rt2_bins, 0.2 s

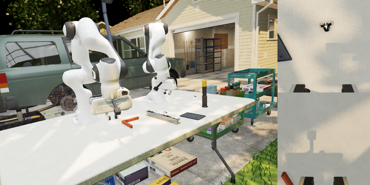R 570 -432 160, -13 4 -99, -26 -97 -1, 24. L 380 154 156, 2 18 -98, -100 9 0, 44. Camera 1389 -882 447, -78 60 -19, 62 78 -8

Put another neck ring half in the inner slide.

0 128 128 128 128 128 128 178 128 128 128 130 129 128 123
